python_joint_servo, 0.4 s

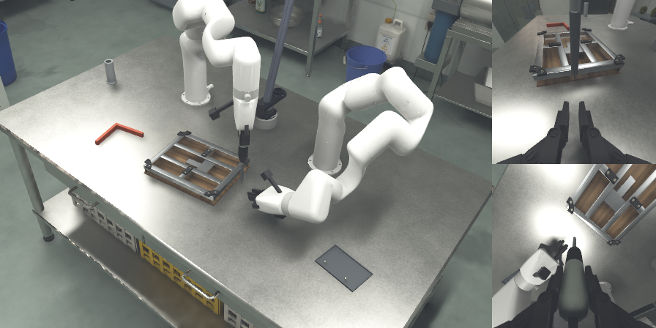R joints 53 34 7 63 -4 83 104, 399 205 1035, 1 1 -100, -70 -72 -1, 31. L joints 94 -48 -118 139 19 52 -132, 406 272 819, -7 -91 -41, -100 8 0, 14. Camera 1370 961 1989, -60 -46 -66, -63 78 3
right.servo_j([0.927, 0.592, 0.130, 1.097, -0.078, 1.447, 1.820])
right.gripper.move(0.031)
left.servo_j([1.637, -0.840, -2.063, 2.425, 0.337, 0.908, -2.307])
left.gripper.move(0.014)

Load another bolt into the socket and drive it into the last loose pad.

right.servo_j([0.929, 0.593, 0.130, 1.080, -0.079, 1.465, 1.820])
right.gripper.move(0.000)
left.servo_j([1.629, -0.839, -2.069, 2.405, 0.322, 0.939, -2.304])
left.gripper.move(0.015)
